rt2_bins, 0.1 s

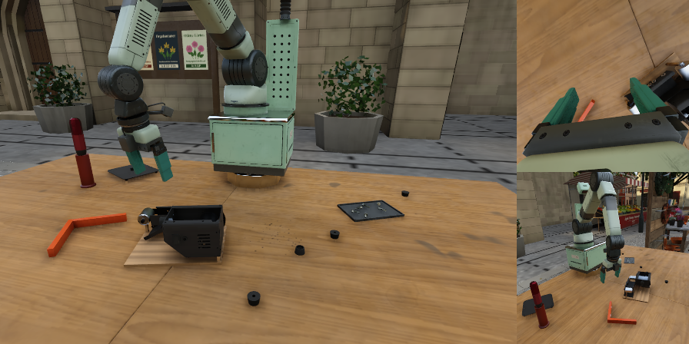R 340 -185 126, -22 7 -97, 31 95 0, 94. Camera 934 229 353, -92 -21 -32, -22 97 0

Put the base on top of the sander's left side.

0 116 114 127 128 125 126 0
